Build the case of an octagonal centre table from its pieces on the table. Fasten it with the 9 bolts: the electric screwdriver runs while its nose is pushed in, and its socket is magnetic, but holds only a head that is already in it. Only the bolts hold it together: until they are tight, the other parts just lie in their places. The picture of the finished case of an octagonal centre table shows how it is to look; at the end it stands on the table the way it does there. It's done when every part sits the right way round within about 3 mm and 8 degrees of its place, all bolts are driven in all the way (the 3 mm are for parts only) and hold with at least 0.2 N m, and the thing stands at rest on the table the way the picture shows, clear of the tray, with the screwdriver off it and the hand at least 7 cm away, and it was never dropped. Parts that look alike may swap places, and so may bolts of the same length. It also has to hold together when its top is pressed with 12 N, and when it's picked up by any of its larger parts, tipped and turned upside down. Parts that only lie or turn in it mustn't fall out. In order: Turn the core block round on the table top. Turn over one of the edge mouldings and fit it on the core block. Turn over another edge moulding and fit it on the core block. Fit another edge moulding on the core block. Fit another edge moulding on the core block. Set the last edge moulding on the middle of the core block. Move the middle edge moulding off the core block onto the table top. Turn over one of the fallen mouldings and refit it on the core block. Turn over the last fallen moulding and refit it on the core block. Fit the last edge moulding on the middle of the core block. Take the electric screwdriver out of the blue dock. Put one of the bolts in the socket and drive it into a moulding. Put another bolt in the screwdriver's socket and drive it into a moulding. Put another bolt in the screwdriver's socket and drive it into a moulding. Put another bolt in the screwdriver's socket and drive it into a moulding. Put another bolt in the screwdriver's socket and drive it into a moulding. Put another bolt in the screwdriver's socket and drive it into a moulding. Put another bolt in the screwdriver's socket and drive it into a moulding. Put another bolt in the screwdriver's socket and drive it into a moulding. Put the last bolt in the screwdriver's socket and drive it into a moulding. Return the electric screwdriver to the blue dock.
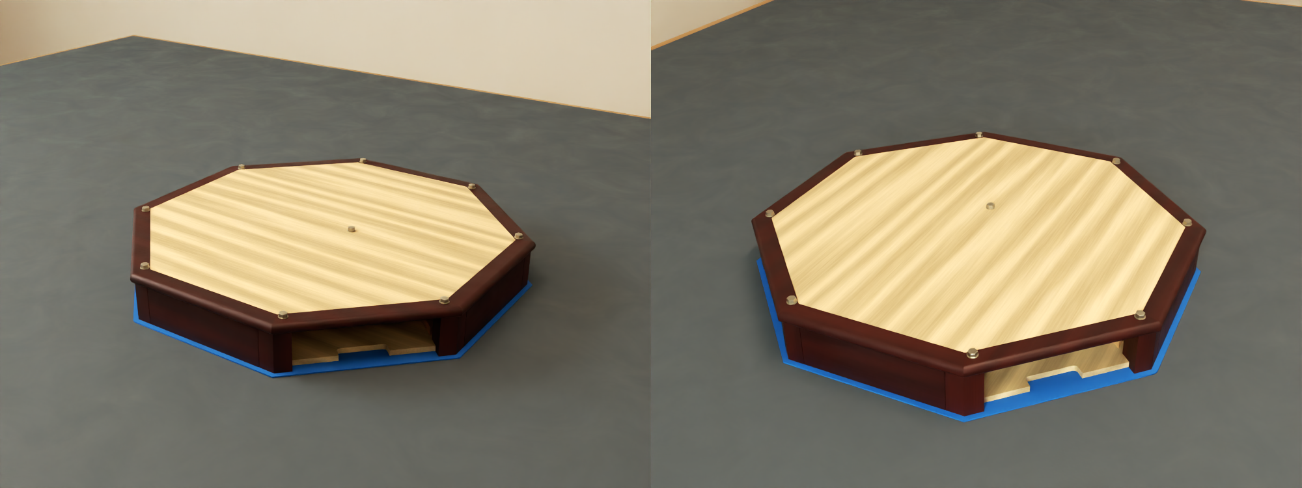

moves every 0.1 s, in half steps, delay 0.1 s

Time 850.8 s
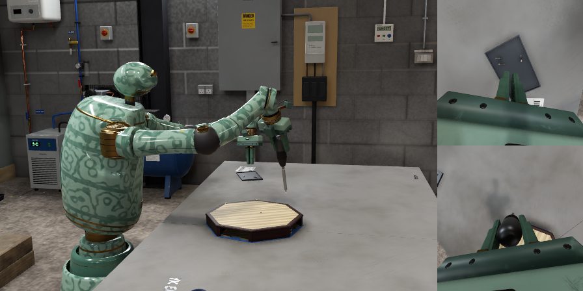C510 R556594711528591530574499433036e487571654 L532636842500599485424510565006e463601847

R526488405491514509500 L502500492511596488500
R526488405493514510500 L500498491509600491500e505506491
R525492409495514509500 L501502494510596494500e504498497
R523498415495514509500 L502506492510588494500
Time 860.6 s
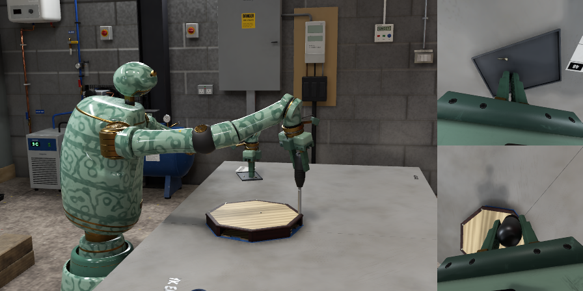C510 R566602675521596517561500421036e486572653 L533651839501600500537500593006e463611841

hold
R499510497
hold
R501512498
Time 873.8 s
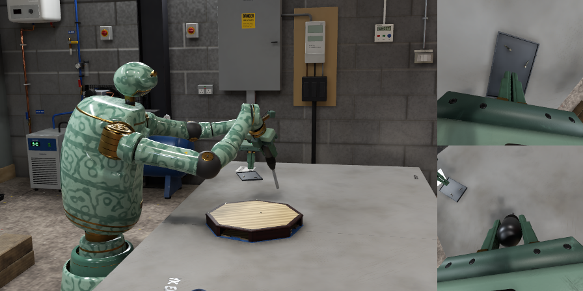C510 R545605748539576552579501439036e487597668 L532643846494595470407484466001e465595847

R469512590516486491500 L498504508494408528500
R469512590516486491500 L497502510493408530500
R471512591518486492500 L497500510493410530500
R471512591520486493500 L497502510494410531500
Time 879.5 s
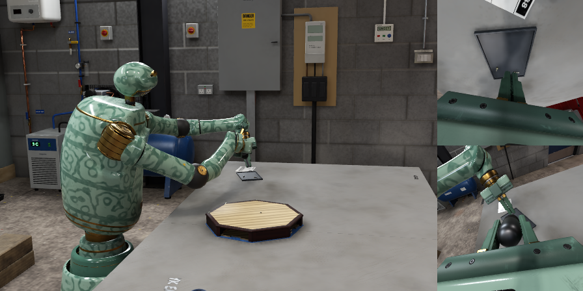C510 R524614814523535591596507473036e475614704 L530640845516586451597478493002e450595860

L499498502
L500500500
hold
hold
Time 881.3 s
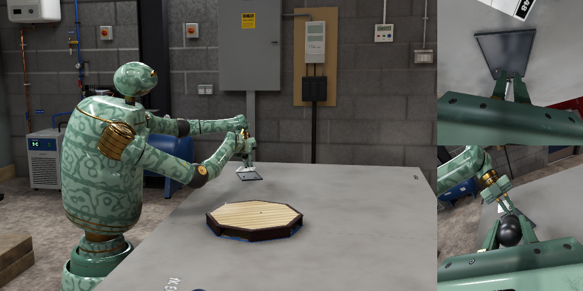C510 R524614814523535591596507473036e475614704 L531640846516585450597478493014e451595860

hold
L498496504
L498492508
R498492495 L498484512500504500500
R500486487 L498478517502510501500
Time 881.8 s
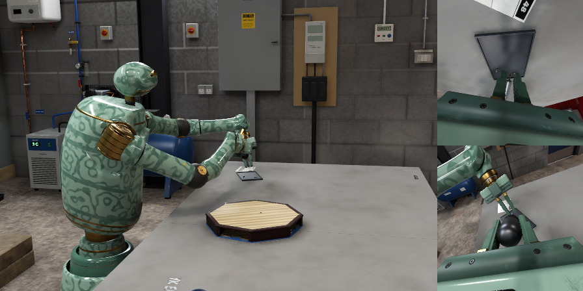C510 R524614814523535591596507473036e475614704 L531639847515585450597478493014e451594860

R502472471 L499478511509524500500
R507456454 L498480499515544501500
R509442441 L501486485521564500500
R510438431500498500500 L509494475525580495500
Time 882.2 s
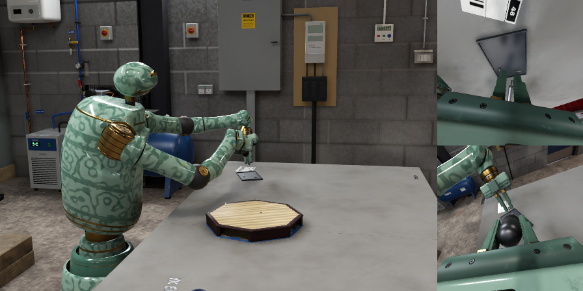C510 R525608807523535591596507472036e478613697 L530635848503589454592480468014e461590854

R511446424496500500500 L513500468529590493500
R514458416488502501500 L515500465529592488500
R516470408480502503500 L517502464526594485500
R516482404474504502500 L521502466522592480500
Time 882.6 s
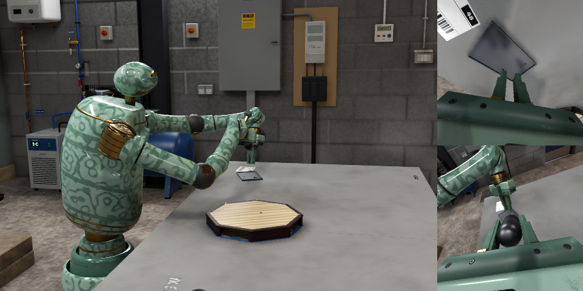C510 R528598790523542588596506472036e484607683 L534636841486597478550487414014e470589843

R518492400470504502500 L523504467519588478500
R520496397469504503500 L520506468514580478500
R522496396470504504500 L517514473509564480494
R520496395473506504500 L512520482505544487500
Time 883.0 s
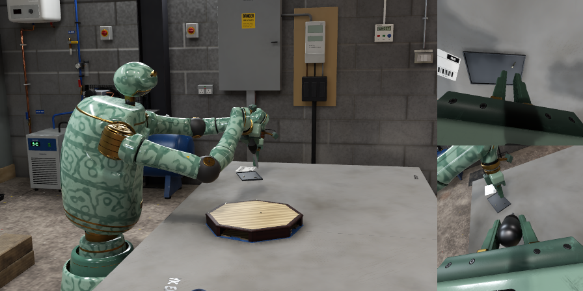C510 R532597768525561575595501468036e487597670 L538637834495600497487497401014e470594842

R519498394475506505500 L506522489502526492500
R516498395474506506500 L500518496
R516496395474506506500 L500512500501502498500
R516494395477506505500
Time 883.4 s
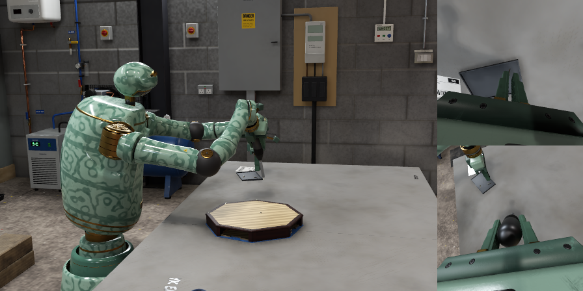C510 R536597745525576561593498464036e487588657 L540642833500600500471500404007e469597842

R516494395478504506500
R518492396480504507500
R520490397483506507500 L497498501
R520488397483506507500
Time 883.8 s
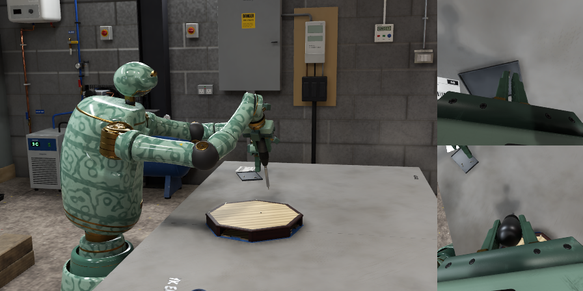C510 R540596723522585547592497461036e485582648 L540642832500600500470500404007e469597842

R518486396483506507500
R518486396485506508500
R518490396487504507500
R517492393490504506500
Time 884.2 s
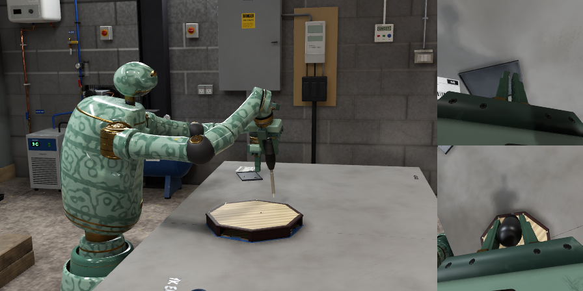C510 R544594701519591536591498458036e482576641 L540642833500600500471500404007e469597842

R516492395490506506500
R514490398490504506500
R514490398493502505500
R517488398494502503500
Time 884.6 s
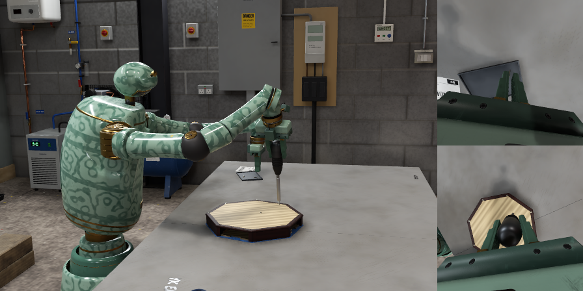C510 R548593678515594529590499456036e479572637 L540642833500600500471500404007e469597842

R516488399494504503500
R516492408495504504500
R511502424496502503500
R507510445
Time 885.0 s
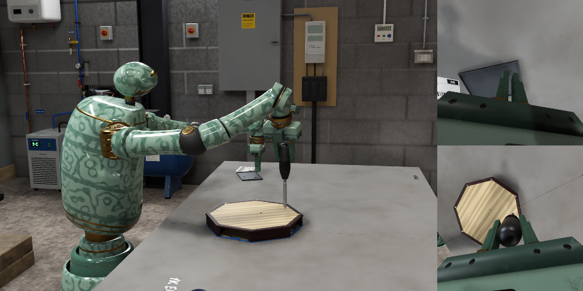C510 R552592658513596526589501454036e479568637 L540642833500600500471500404007e469597842

R503516465497500501500
R500514484
R499508497
R497502501
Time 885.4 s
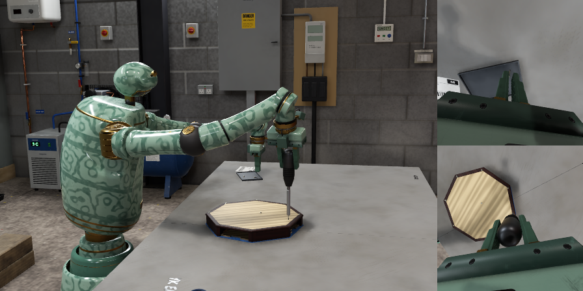C510 R553595651512596524589500454036e479570637 L540643833500600500471500404007e469597842

hold
hold
hold
hold
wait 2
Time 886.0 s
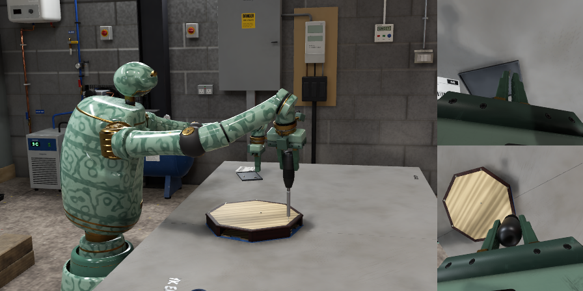C510 R553596652512596524589500454036e479570637 L540642832500600500471500404007e469597842

hold
hold
R498496499
hold
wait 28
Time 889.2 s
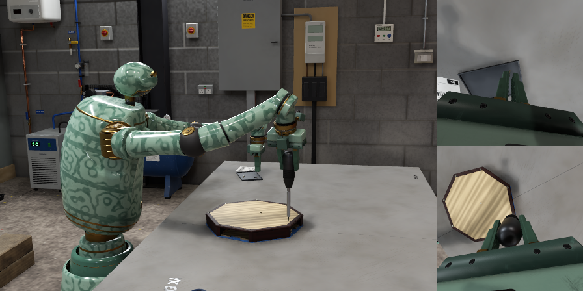C510 R553596651512596524589500454036e479570637 L540642832500600500471500404007e469597842

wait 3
R497498501 L497502501
R496502498 L496508500
R495504497 L496516500
R495506497 L496522500
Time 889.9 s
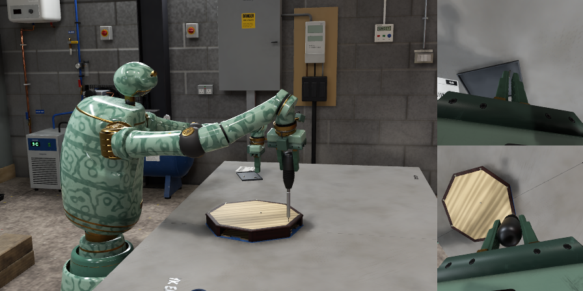C510 R553597651512596524589500454036e479571636 L540645832500600500470500404007e468598842

R496504498 L496522503
R498502499 L497518501
R497500501 L498514499
L498512499
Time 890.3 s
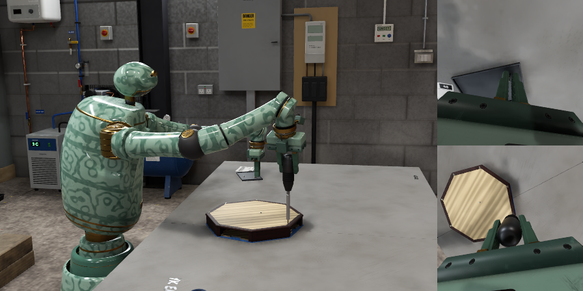C510 R553598651512596524589500454036e478572635 L539649833500600500471500404007e468600842

L498508499
L500506500
hold
hold
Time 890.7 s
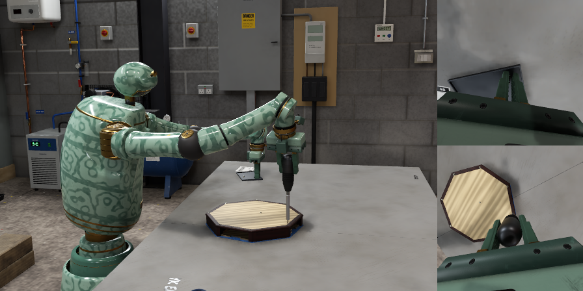C510 R553598651512596524589500454036e478572635 L539651833500600500471500404007e468601841

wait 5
R500498500
R500500500
R497500501
R496500500498500499500
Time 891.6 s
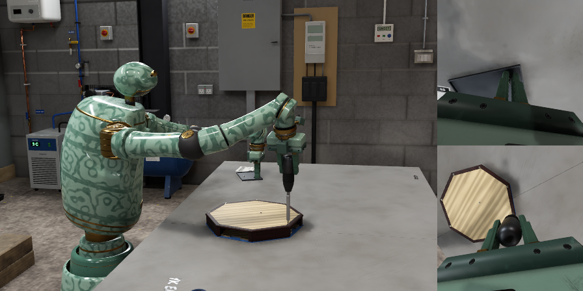C510 R553599651512596524589500454036e478572635 L539651833500600500471500404007e468601841

R498502499
hold
R498500499
R498500499
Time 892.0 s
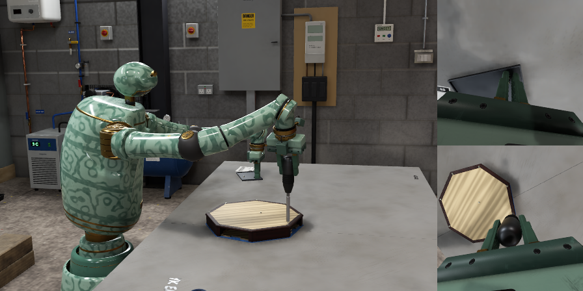C510 R553600651512596524589500454036e478573635 L539651833500600500471500404007e468601841

R498502499
R500502500
R500502500
R497502501
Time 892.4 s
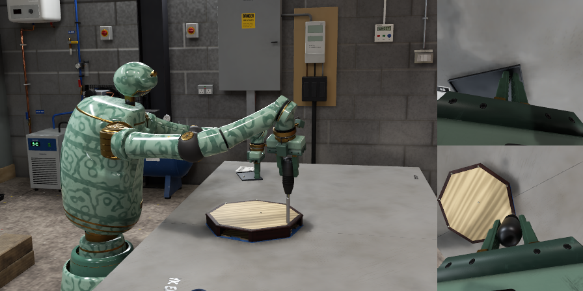C510 R553601651512596524589501454036e478573635 L539651833500600500471500404007e468601841

R497504501
hold
R500496500
hold
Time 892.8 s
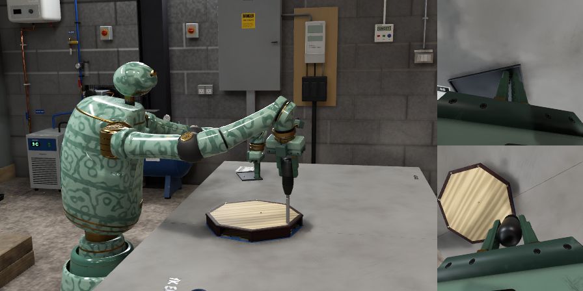C510 R553601651512596524589500454036e478574634 L539651833500600500471500404007e468601841

hold
R498498499
hold
hold
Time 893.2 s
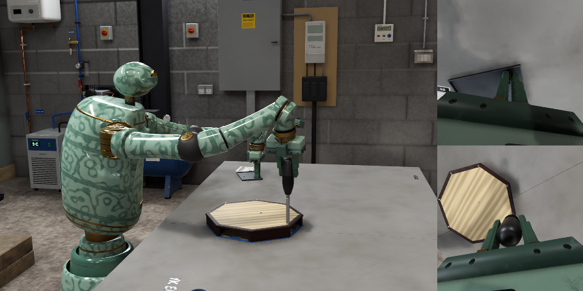C510 R553601651512596524589500454036e478574634 L539651833500600500471500404007e468601841

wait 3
R500500500
R500504500
R500506500
R499506497
R499508497
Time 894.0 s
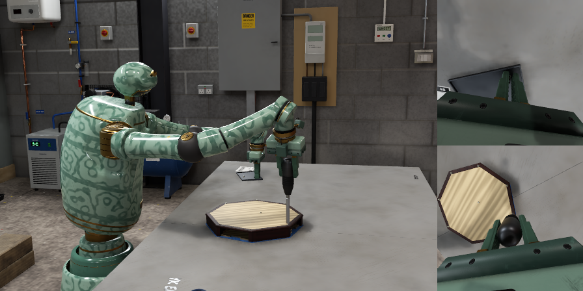C510 R553601651512596524589500454036e478574634 L539651833500600500471500404007e468601841

hold
R500506500
R500508500
hold
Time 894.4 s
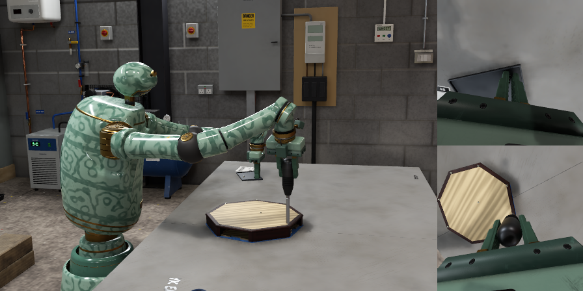C510 R552602651512596524589500454036e478574634 L539651833500600500471500404007e468601841

hold
hold
hold
hold
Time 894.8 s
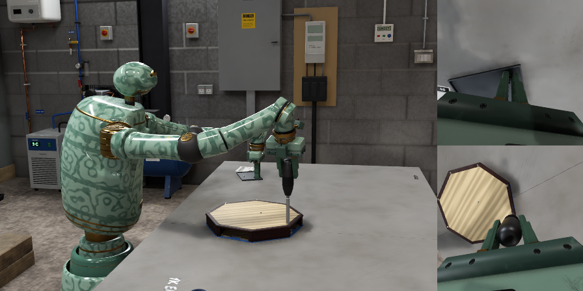C510 R552602651512596524589500454036e478574634 L539651833500600500471500404007e468601841

R501508498
hold
R500508500
R500508500
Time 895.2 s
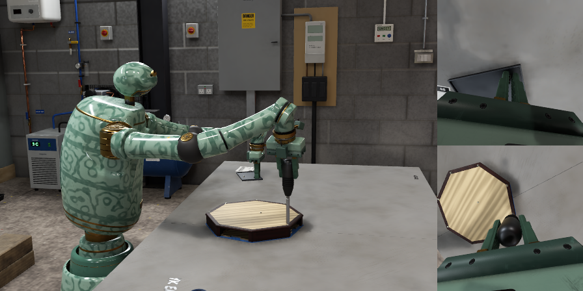C510 R553602651512596524589500454036e478574634 L539651833500600500471500404007e468601841

hold
R501510498
hold
hold
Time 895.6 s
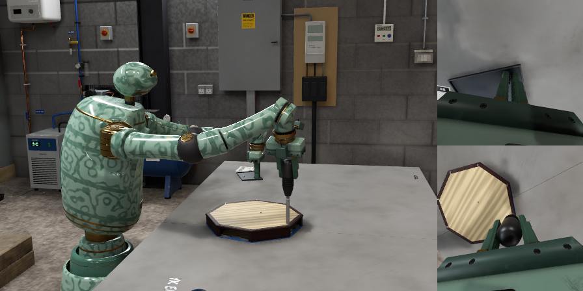C510 R553603651512596524589500454036e478575634 L539651833500600500471500404007e468601841

hold
hold
R500510500
hold
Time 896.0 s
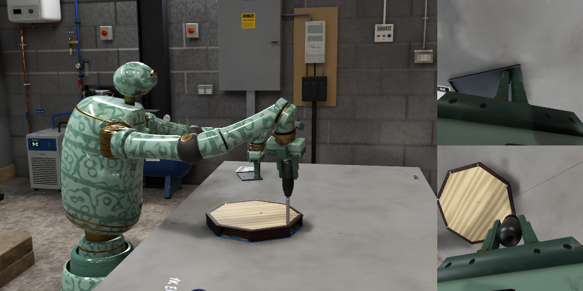C510 R552603651512596524589500454036e478575634 L539651833500600500471500404007e468601841

hold
hold
hold
hold
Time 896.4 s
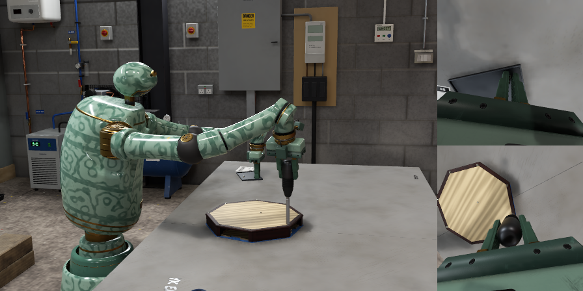C510 R552603651512596524589500454036e478575634 L539651833500600500471500404007e468601841

hold
hold
Re501514503
R501508498 L500498500500500500493
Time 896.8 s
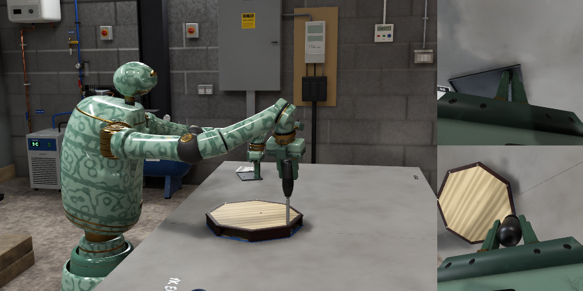C510 R552603651512596524589500454036e478576634 L539651833500600500471500404007e468601841

R501510498
hold
hold
hold
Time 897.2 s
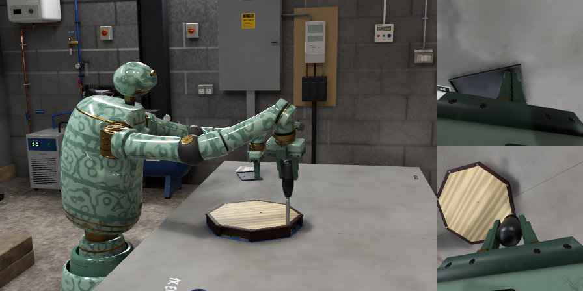C510 R553603651512596524589500454036e478576635 L539650833500600500471500404001e468601841

R499510497
L500494500
L499484497
L499472497
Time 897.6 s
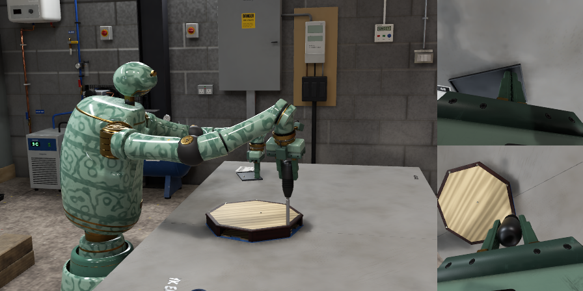C510 R552603651513596524589500454036e478576634 L539650833500600500471500404001e468600841

R500510500 L501462498
L500458500
L500464500
L500476500
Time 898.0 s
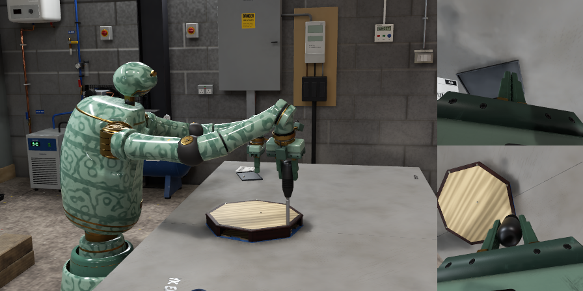C510 R552604651513596524589500454036e478577634 L539642832500600500471500404001e468596842

R501510498
hold
hold
hold
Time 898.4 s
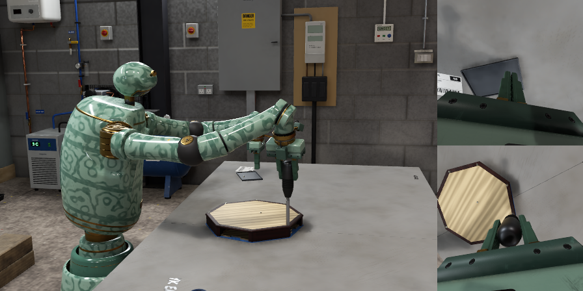C510 R552604651512596524589500454036e478576634 L539640833500600500471500404001e469596842

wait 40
R501508498
R501506498
R500498500
R498484499
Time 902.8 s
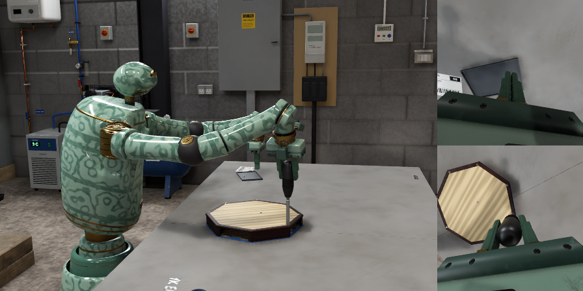C510 R553603651512596524589500454036e478576635 L539640832500600500471500404001e469596842

R499472502
R496452507
R493448526502502496500
R491462550504504497500
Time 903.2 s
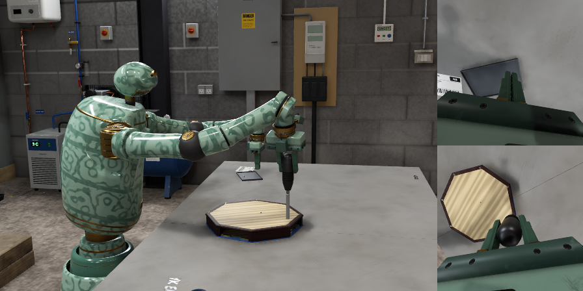C510 R552595654513596524589499454036e478572636 L539639832500600500471500404001e469596842

R489484571505502496500 L498500499
R485502590507502495500
R482514597507504495500
R481514599510502494500
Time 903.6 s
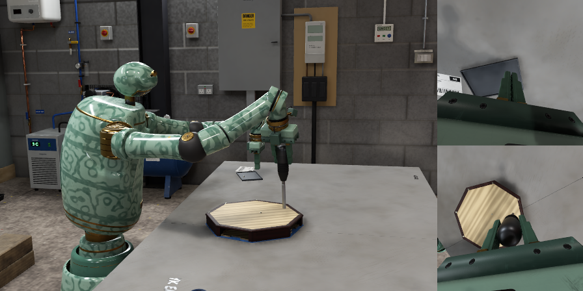C510 R549595672517595527587498451036e478575635 L539640832500600500471500404001e469596843

R481512599510502494500
R482510600510502494500
R481510601511500492500
R482508600511500492500
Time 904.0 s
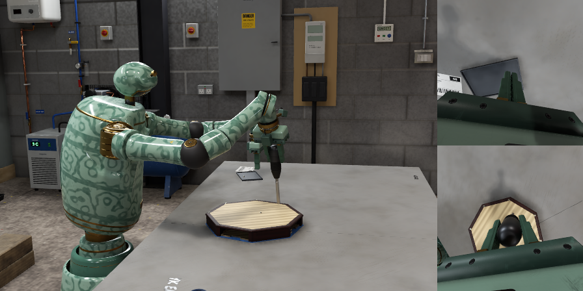C510 R546598694522591534587497450036e480580638 L539640832500600500471500404001e469596843

R481510599511500492500
R482512597511500492500
R483512595514498492500
R483510598514498492500
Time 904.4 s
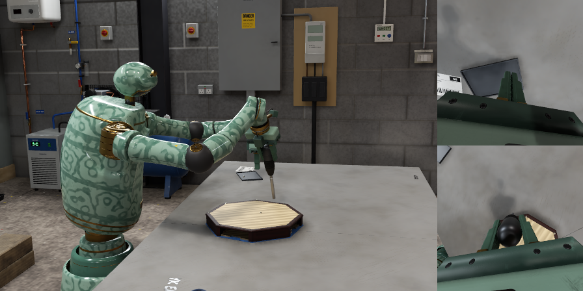C510 R541602718528586543587497450036e483585644 L539640832500600500471500404001e469596843

R484510601514498492500
R484512601514498492500
R483514598515496492500e510540549
R483510595518496492500
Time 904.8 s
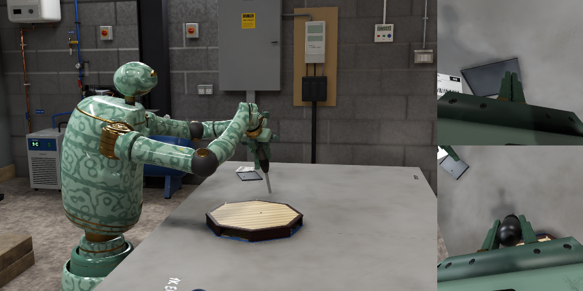C510 R539605737531580551587497451036e485592654 L539640832500600500471500404001e469596843

R482510597518496492500
R480510600518494492500
R480512600518494492500 L496498503499496502500
R482512600518494492500 L496500507498484504500
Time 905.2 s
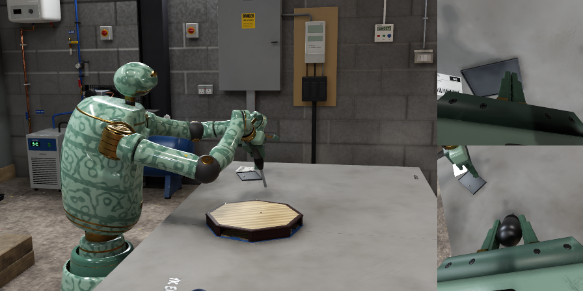C510 R535608759533571562589498454036e486600666 L539640833499600500472500404001e469596843

R482512600520492493500 L492504514495468509500
R480512600522492494500 L487506525492448514500
R479508602522492494500 L485508533490430519500
R480506603522490494500 L482512538486416522500
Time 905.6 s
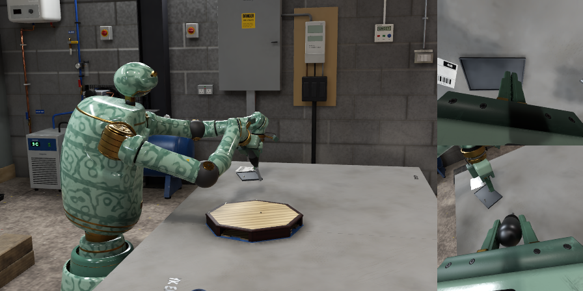C510 R531611781532559574591501460036e484607680 L537641838490599492509493401001e470593841

R480506603522490496500 L482512538481408522500
R479506598524490497500 L483512536479408518500
R478504591522490496500 L485510535474408513500
R480504583521490495500 L488510539473408508500
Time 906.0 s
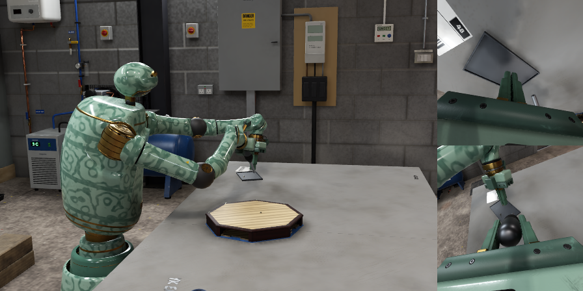C510 R526613803527545585594505468036e480611695 L534644846490594467573484433001e470592843

R483504568518492496500 L492506536475414505500
R489502546513494498500 L495500527477426501500
R493500526507498499500 L493492512482444499500
R497498510 L493486496487466500500
